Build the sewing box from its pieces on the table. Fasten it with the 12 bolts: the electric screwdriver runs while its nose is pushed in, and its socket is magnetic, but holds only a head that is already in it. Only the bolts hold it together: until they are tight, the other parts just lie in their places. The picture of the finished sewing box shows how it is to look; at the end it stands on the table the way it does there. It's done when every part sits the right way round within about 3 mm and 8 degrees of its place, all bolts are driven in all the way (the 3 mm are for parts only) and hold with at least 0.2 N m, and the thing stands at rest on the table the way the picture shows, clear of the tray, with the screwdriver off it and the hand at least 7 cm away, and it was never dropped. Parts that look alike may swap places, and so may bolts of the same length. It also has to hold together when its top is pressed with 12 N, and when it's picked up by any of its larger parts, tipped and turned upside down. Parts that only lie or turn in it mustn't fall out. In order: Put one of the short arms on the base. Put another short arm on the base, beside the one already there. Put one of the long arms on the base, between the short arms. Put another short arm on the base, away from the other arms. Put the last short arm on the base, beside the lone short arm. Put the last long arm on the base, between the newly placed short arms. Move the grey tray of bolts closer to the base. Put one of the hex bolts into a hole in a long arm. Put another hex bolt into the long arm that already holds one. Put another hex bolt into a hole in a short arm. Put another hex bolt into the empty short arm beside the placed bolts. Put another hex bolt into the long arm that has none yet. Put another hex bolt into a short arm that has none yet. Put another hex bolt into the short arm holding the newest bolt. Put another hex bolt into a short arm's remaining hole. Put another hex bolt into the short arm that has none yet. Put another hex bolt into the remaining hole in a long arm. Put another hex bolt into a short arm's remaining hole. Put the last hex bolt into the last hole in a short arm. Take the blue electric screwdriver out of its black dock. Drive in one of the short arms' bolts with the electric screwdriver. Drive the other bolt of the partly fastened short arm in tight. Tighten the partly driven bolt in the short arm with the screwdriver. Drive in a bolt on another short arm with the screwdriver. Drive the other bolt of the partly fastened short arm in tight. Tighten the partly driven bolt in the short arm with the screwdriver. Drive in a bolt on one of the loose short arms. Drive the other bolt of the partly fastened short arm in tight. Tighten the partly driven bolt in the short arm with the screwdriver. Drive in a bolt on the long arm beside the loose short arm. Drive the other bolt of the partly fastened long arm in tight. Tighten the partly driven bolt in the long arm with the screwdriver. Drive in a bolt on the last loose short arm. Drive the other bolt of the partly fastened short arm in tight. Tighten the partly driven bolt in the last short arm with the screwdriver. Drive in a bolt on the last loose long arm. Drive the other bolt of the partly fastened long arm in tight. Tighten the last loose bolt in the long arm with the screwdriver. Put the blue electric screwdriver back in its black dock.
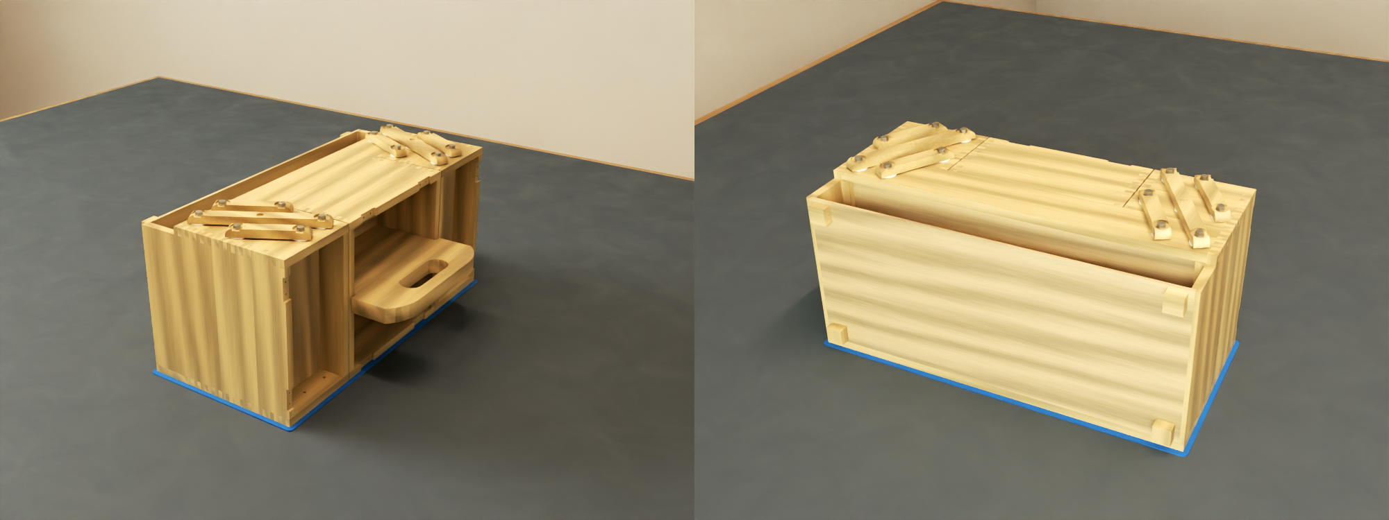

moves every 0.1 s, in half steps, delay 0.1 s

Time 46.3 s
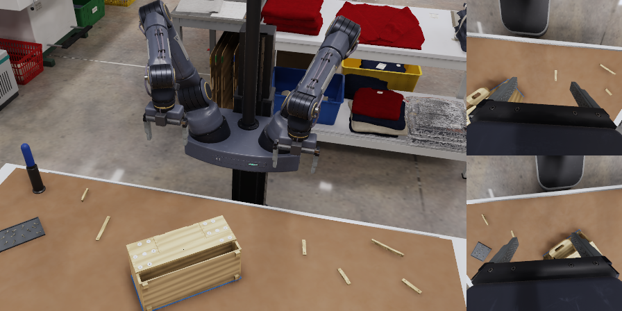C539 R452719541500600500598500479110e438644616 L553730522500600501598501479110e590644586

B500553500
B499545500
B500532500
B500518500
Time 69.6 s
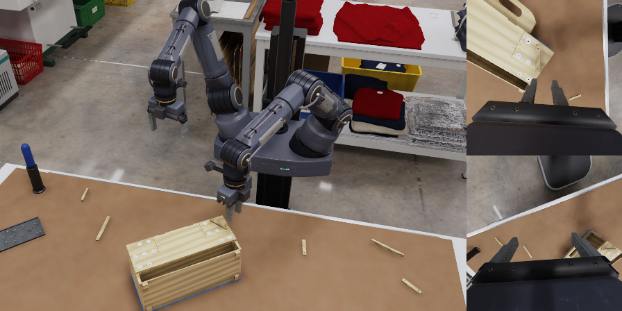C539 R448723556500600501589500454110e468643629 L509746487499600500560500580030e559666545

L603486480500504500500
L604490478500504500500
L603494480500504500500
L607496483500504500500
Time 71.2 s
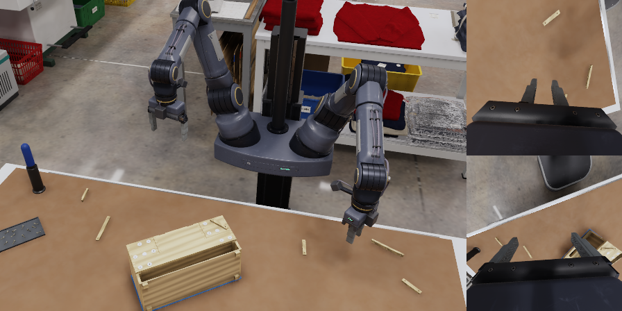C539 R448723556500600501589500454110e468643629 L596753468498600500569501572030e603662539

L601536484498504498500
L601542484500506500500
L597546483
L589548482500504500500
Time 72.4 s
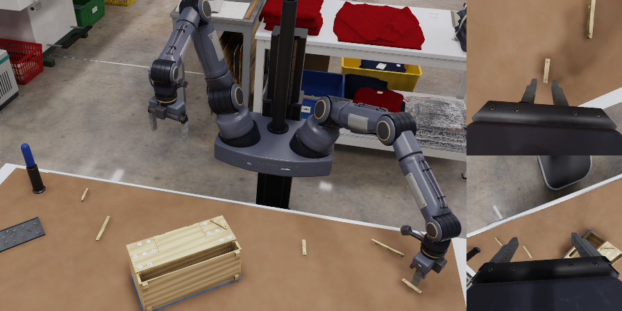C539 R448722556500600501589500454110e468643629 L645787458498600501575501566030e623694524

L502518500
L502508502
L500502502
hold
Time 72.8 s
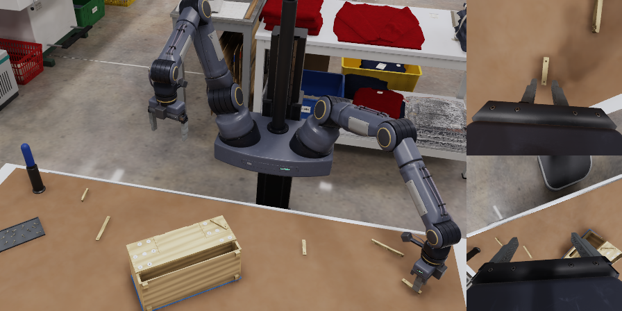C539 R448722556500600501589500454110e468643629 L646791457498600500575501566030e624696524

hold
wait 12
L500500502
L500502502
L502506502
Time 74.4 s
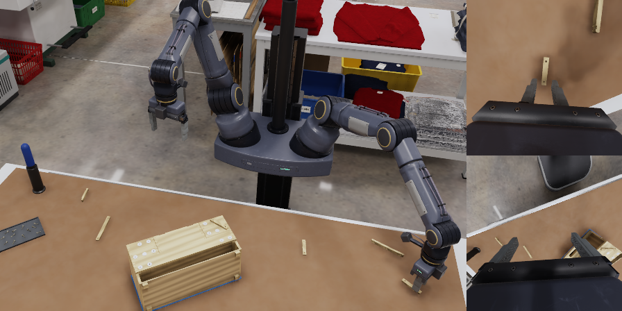C539 R448722556500600501589500454110e468643629 L646791457499600500575501566030e624696523

L500512502498502498500
L500516502
L500516502500500500500
L502516502
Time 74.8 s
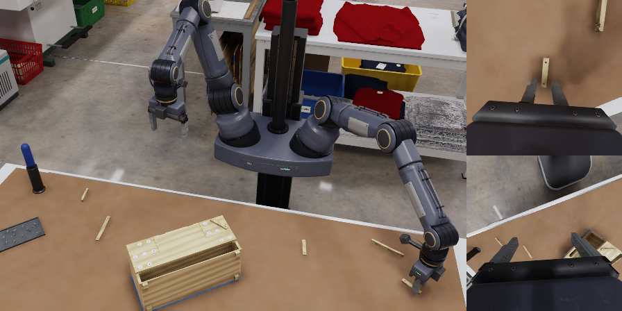C539 R448722556500600501589500454110e468643629 L646794458500600500576501565030e624697523

L500510502
L498504502
L500500502500500500470
hold
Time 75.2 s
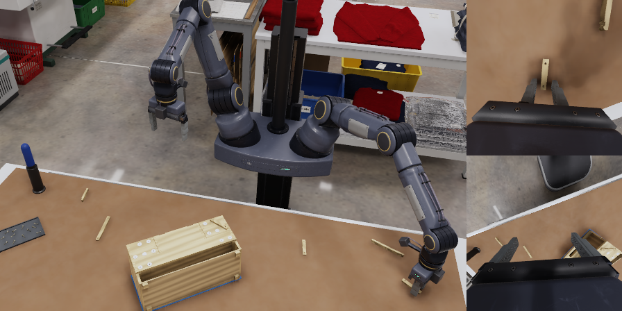C539 R448722556500600501589500454110e468643629 L646797458499600500576501565030e624699522

hold
hold
hold
hold
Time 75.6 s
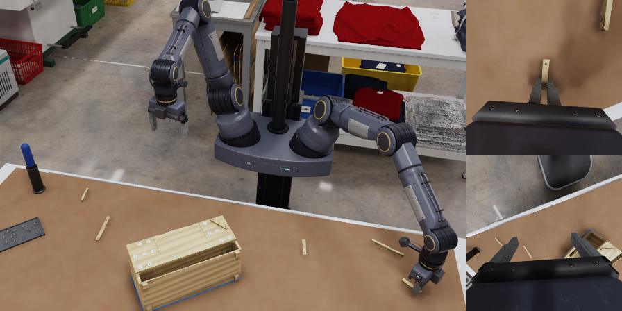C539 R448722556500600501589500454110e468643629 L646797458499600500576501565011e624699522

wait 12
R502500500498500498500 L500496500
R504500499 L500494500
R515498495498498491460 L498484502
R531494485495496481460 L495470505500502502500
R549494476492496468460 L491454506501504506500
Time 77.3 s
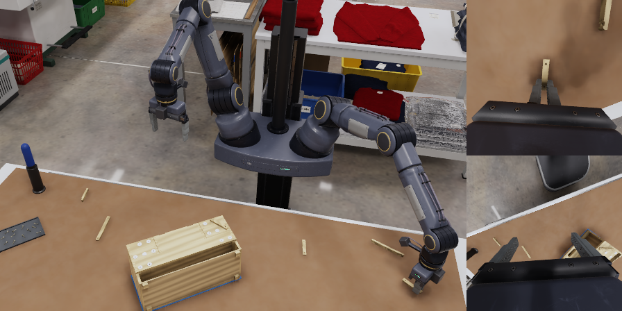C539 R451722555505600499589495455110e468643628 L646795457499600500576501565011e624697523

R565492469490494455500 L482440509502508513500
R574490463487492449460 L472428511503510519500
R581488458483492446460 L461420515504514523500
R583486458482492444460 L454420520504516525500
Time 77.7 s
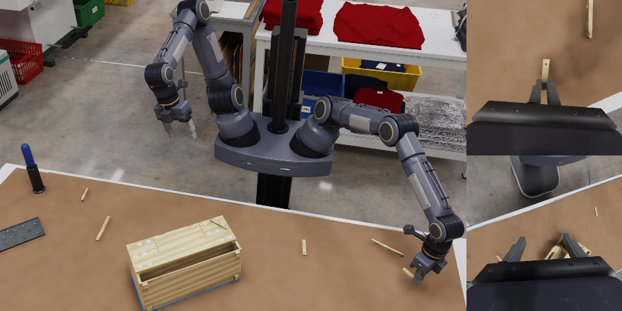C539 R465721547537593492585463461065e466644623 L641781459489599502579508561011e626689527

R583486458482492444500 L445422524503516529500
R583486456482492444500 L438424527503516529500
R583488458482494444500 L433428531503516529500
R583486458480494441500 L431430532501516531500
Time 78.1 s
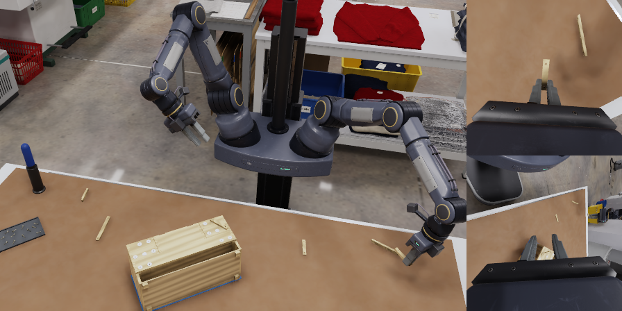C539 R483718538570569485564428473031e462645613 L629765464470595506583523551011e627680533

R579484457480496443500 L433434533501516531500
R577484457479496445500 L431438532499514530500
R577484457478498445500 L425440533499514530500
R572484462479498449500 L423442535499514530500
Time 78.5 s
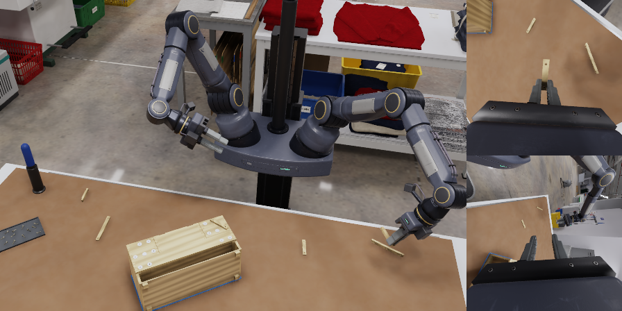C539 R499715528592533480531406487031e457650600 L615752471451587510581541541011e629673539

R565486469484500456500 L420444536497514530500
R559490476488500465500 L422444539496514532500
R550494485492500478500 L424448539494512531500
R541496489496500489500 L421450541494512531500
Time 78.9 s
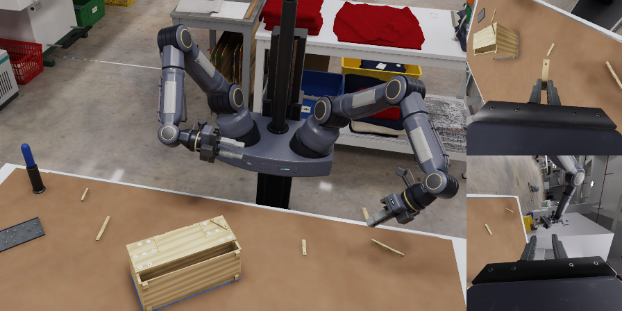C539 R513712521598503478503400498031e453656589 L598740478434574514574559532011e629668545

R530498493 L418452540495512530500
R521498498 L418454538495512530500
R510500500 L420456536492510531500
R504500501 L420458538492510531500
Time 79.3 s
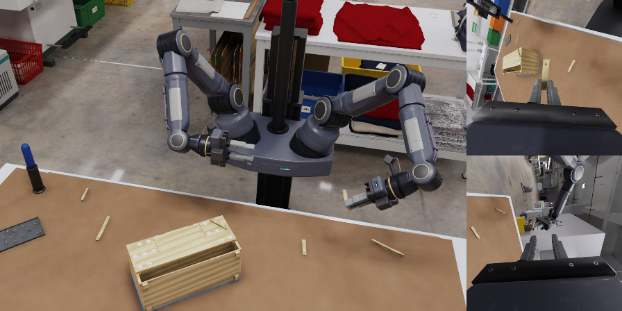C539 R519712519598500478500400499031e454656587 L581730486421559517561576523011e630664549

L422462539492508531500
L420464538492508531500
L418466540490506531500
L414468539490506531500
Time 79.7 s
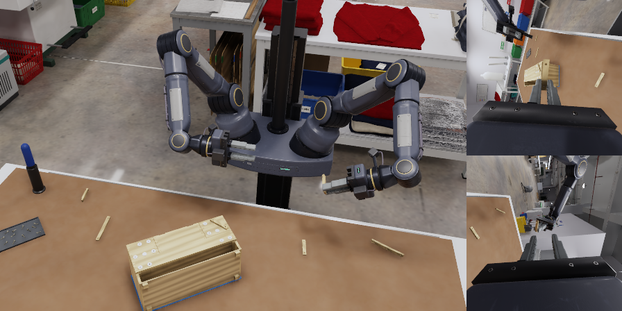C539 R519712519598500478500400499031e454656586 L564722494411540519543589516011e630662552

L412470539490506531500
L414472539490506531500e506512491
L415472541490504531500
L419474540490502531500
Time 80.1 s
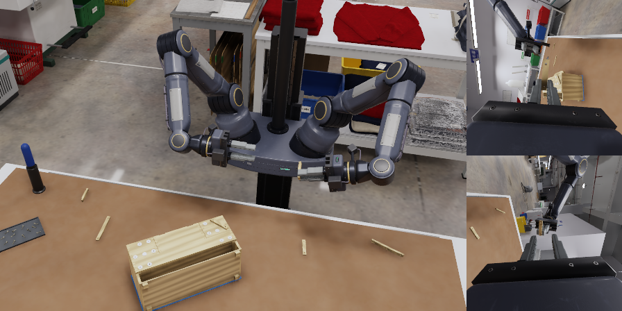C539 R519712519598500478500400499031e454657587 L546716502404521521523597508011e630663551

R500498502498500500500 L422478539491502529500
R500498502 L429484534491502525500
L438488527492500519500
L451492522496500513500
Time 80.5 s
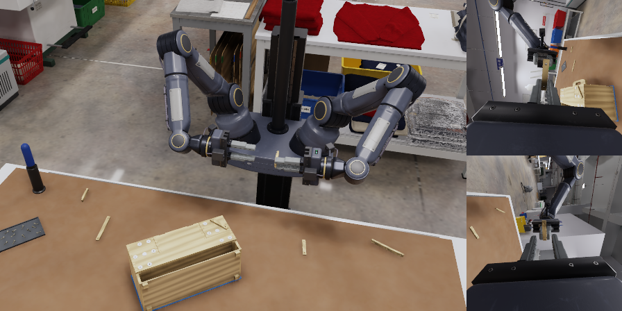C539 R519712519598500478500400500031e454657587 L530712510402503521503600501011e630667546

L467496514
L480498509
L489498506
hold
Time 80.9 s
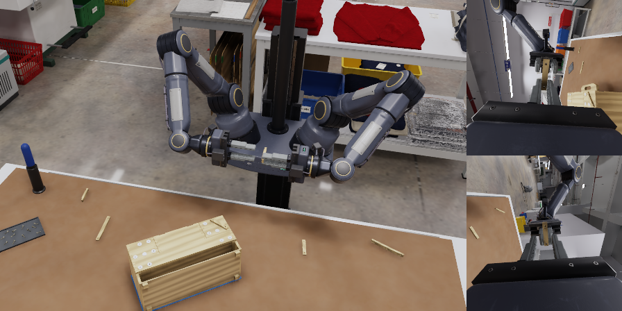C539 R519712519598500478500400500031e454657587 L523711512402499521499600500011e628668544

hold
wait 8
R502498502
R506498501
R512496500500498498500
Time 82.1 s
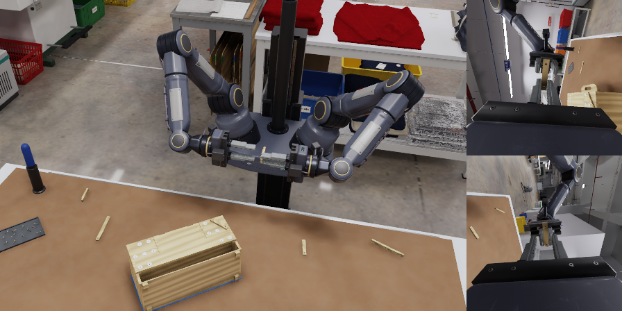C539 R519712519598500478500400500031e454657587 L523711512402499521499600500011e628668544

R521496498
R525494496502498498500
R525496496
R519498497
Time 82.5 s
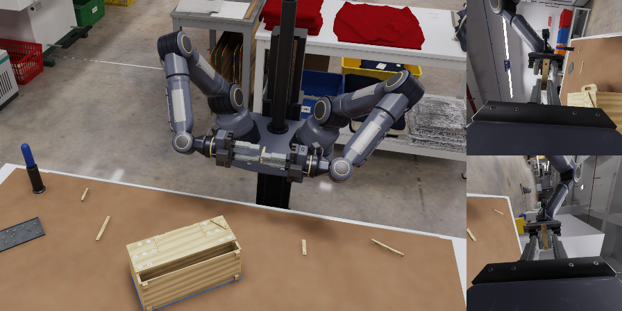C539 R523711518598499480499400499031e455657585 L523711512402499521499600500011e628668544

R512498500
R508496503
hold
hold
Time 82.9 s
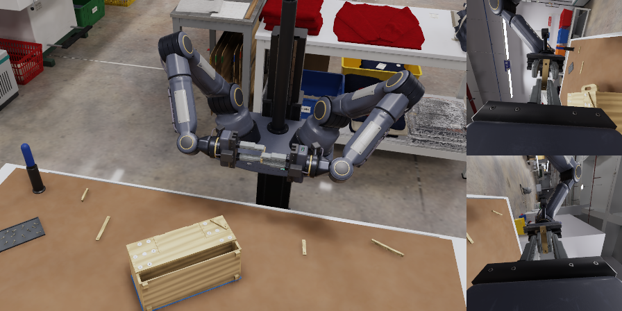C539 R526711518598499480499400499031e455657584 L523711512402499521499600500011e628668544

R500500502500500500470
hold
hold
hold
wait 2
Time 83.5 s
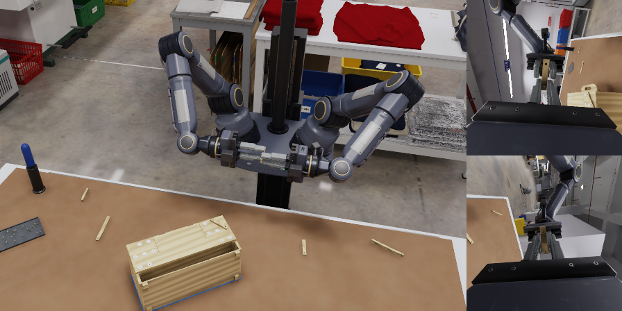C539 R526711517598499480499400499011e455657584 L523711512402499521499600500011e628668544

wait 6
L500498502498500502533
hold
hold
R500498502500500500500
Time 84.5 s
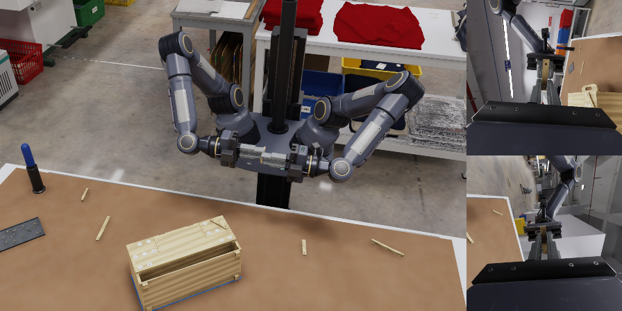C539 R526711517598499480499400499010e455657584 L523711512402499521499600500022e629668544

hold
hold
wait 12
L502500502
R497498504 L504500501
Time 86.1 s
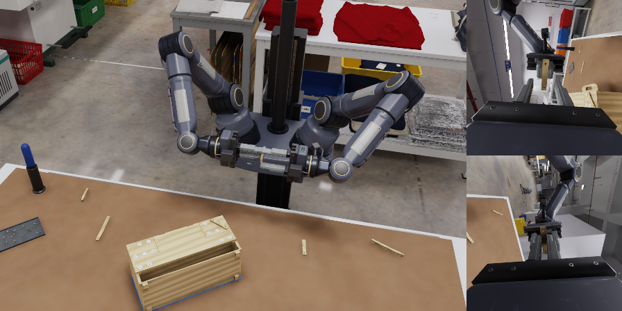C539 R525711517598499480499400499010e455657584 L523711512402499521498600499044e629668544

R489500506 L512500500
R477500506498500502500 L523498498500500498500
R465502502497498508500 L535500498501500496500
R459506492493498515500 L549502497500500490500
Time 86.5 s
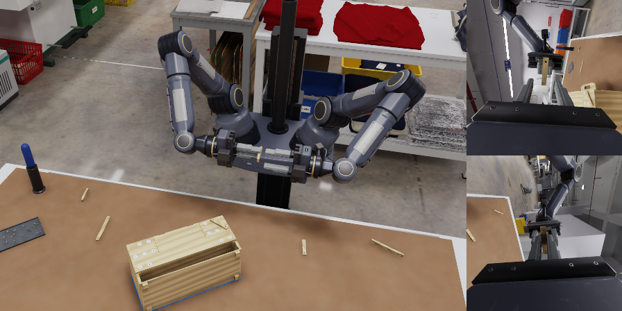C539 R521711518598501480501400500010e454656586 L527711511402500521500600500044e630667546

R457512478487498526500 L565506500500500480500
R462518465481496537500 L574508505498498467500
R467522455477494547500 L581512511498498457500
R471526448477492551500 L587514514497498449500
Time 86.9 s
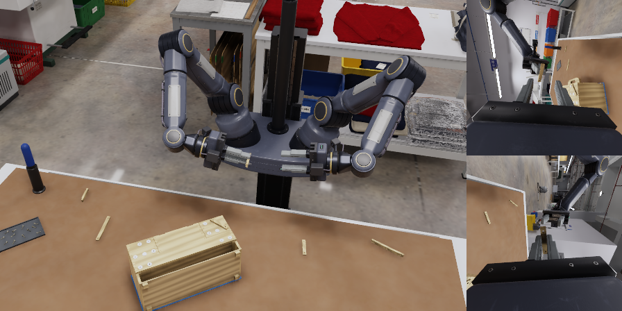C539 R513715512596520481522403510010e455656586 L540713511404517520517598499044e631661554

R469530446476490553500 L589514514498498445500
R469534448478486553500 L589512514498498445500
R467536449478484555500 L593512515496496442500
R468538451480480555500 L595512515497494440500
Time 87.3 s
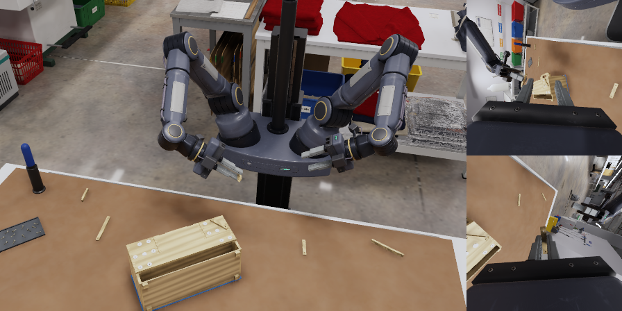C539 R506723499581556484558425531010e461656580 L562717514420558517558581497044e626649574

R468540453482478554500 L596512518496494442500
R469542456484476552500 L596510518494494442500
R469546458486472552500 L599508516492494442500
R469548460488470553500 L598506518492492442500
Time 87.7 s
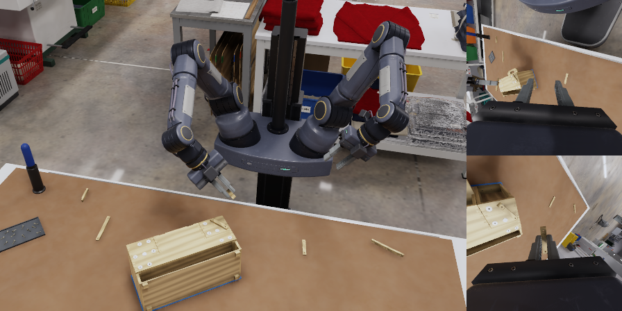C539 R499732489557582489574456551010e468659570 L583719517450586510586550499044e623645586

R470550464491470551500 L596506518494492444500
R469552468493468550500 L595506515494492446500
R471554470497468548500 L585508512493494452500
R476556475500468547500 L565508510493494462500
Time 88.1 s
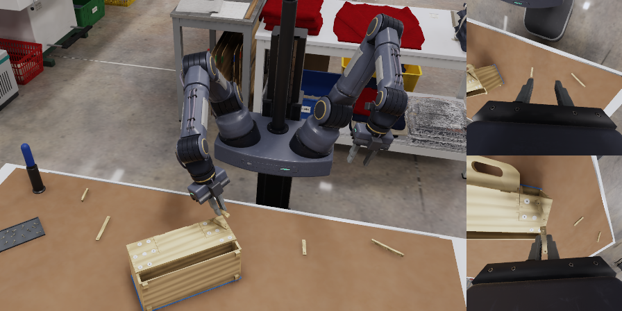C539 R492743482526596495571485569010e477665560 L602721520485599503599515503044e621643594

R479556480502470543500 L547506509495496473500
R484552487502478533500 L527502507497498483500
R491542494500486520500 L511500504
R496532499500492510500
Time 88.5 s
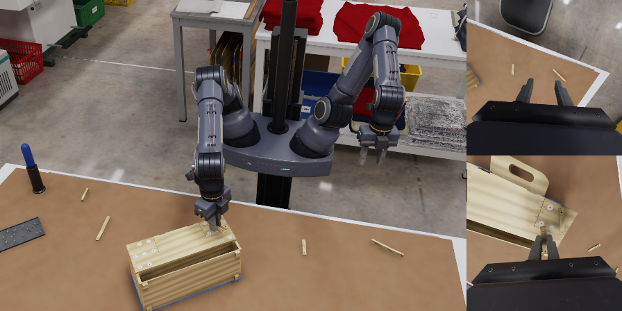C539 R489754478502600499560500580010e485670553 L609722521499600501600501504044e620643596

R498520502e514510492
R498510502
R499504504500500500500
hold
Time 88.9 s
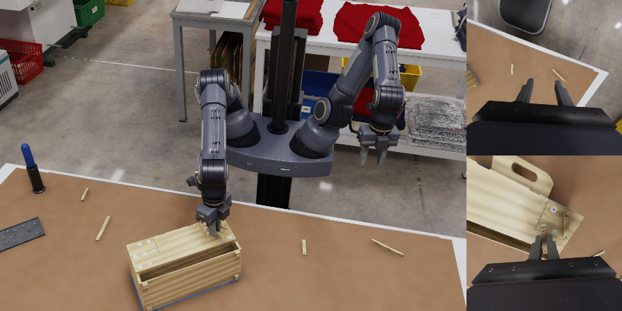C539 R489757478500600499558501581010e487672552 L609722521499600501600501504044e620643596

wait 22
R500500502
R500502502
R500506502
R499512504502498500500
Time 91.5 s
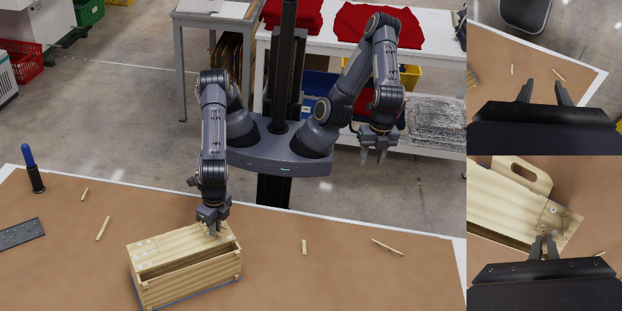C539 R489757478500600499558501581010e487672552 L609722521499600501600501504044e620643596

R497514504
R497510504
R499506504
R500502502
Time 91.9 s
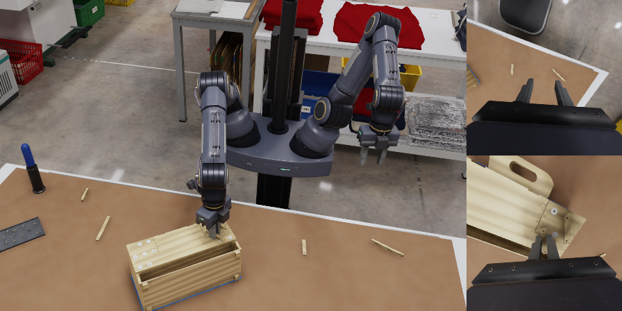C539 R489760478500600500558500582010e487673551 L609722521499600501600501504044e620643596

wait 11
R498500502500500500514
R498500502500500500507
hold
hold
hold
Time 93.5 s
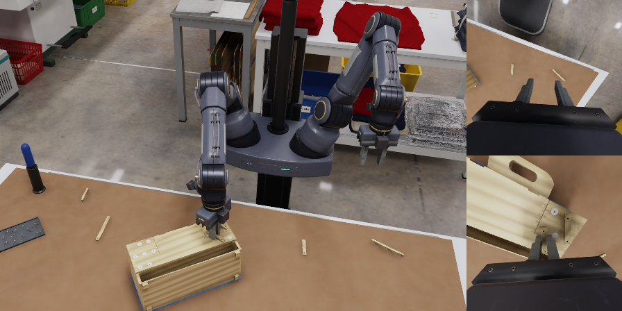C539 R489760478500600500558500582013e486673551 L609722521499600501600501504044e620643596

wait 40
R500498502
R500496502 L502498500
R500492502 L505498497500498500486
R497482504498502500500 L516500489500492498500
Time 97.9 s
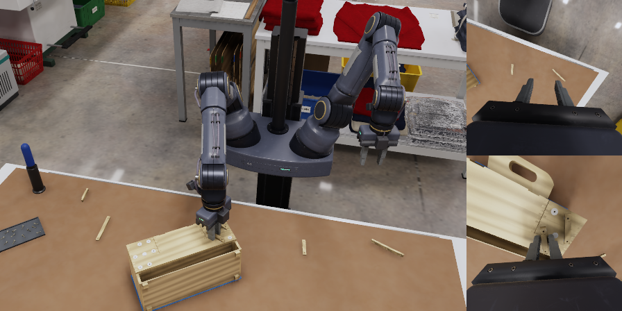C539 R489760478500600500558500582017e487673551 L610722520499600501600501505044e620643596

R497468508498504500500 L526502480500486498500
R491452515500510500500 L538516470500480500500
R487442526500518498500 L547530464498474500500
R478436541500526498500 L548550462498470500500
